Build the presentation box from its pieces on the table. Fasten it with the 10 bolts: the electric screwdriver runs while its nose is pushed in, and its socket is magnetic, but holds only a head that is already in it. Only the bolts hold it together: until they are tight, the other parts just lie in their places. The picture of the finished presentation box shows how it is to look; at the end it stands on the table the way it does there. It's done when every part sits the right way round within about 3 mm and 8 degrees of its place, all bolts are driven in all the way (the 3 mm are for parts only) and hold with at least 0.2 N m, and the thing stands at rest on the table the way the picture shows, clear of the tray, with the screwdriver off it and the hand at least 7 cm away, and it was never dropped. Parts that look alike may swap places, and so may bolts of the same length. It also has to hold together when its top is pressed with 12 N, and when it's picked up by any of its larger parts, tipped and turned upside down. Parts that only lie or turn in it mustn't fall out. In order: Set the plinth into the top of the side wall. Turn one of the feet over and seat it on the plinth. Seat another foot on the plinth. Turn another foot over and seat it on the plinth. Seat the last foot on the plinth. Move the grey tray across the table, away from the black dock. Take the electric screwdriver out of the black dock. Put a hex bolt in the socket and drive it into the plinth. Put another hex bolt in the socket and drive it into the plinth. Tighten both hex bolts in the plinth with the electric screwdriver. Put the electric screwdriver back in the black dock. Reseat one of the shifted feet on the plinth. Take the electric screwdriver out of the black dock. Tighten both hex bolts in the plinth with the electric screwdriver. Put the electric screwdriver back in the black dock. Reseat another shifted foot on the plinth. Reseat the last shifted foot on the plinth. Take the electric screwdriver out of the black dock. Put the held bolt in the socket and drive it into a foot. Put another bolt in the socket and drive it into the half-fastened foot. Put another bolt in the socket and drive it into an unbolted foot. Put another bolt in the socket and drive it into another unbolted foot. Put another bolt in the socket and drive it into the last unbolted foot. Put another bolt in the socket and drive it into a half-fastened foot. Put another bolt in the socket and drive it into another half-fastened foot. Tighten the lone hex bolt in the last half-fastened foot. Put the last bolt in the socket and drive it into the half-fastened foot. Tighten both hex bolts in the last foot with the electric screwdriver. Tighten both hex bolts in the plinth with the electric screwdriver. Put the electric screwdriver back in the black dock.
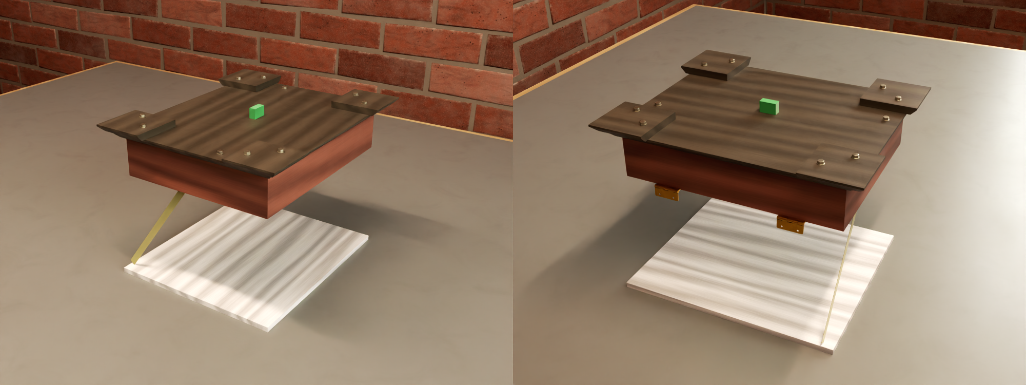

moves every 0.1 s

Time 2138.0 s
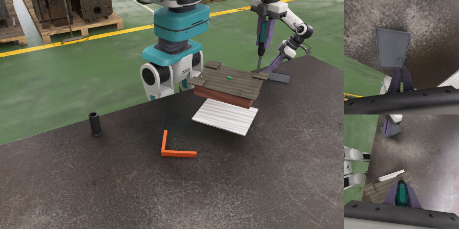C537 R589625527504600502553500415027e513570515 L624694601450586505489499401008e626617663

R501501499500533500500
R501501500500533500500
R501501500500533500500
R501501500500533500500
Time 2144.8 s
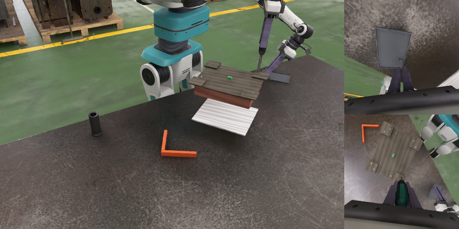C537 R589624528496600501519500598027e519572518 L624694601450586505489499401008e626618663

hold
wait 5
R499501499
R500502499500504500500
R501502500500517500500e499498499
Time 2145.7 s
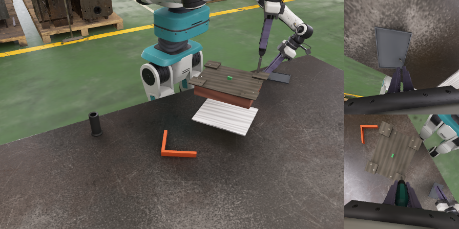C537 R589625528496600501525500597027e519573518 L624694601450586505489499401008e626618663

R501502501500529500500
R500501501500533500500
R500500501500533500500
R500500500500533500500
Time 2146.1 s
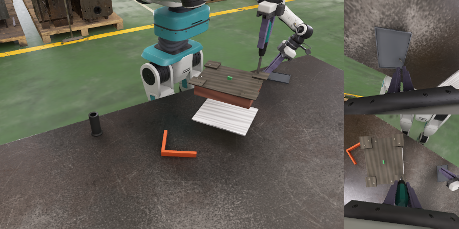C537 R589625528497600502568501573027e518572517 L624694601450586505489499401008e626617663

R500500500500533500500
R500500500500534500500
R500500500500534500500
R500500500500533500500
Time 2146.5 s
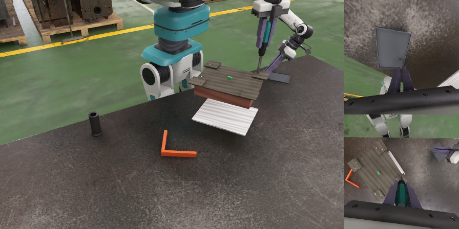C537 R589625528499600504595500530027e517572516 L624694601450586505489499401008e626617663

R501500500500533500500
R501500500500533500500
R501500501500533500500
R500500501500534499500
